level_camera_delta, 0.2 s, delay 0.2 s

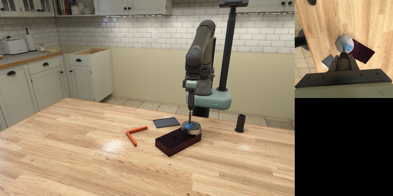R 215 400 904, 1 100 0, -34 0 -94, 30. Base. Camera 608, -1 38 92, 100 2 0

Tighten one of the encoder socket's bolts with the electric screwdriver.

R498501501500500500470 B500500500
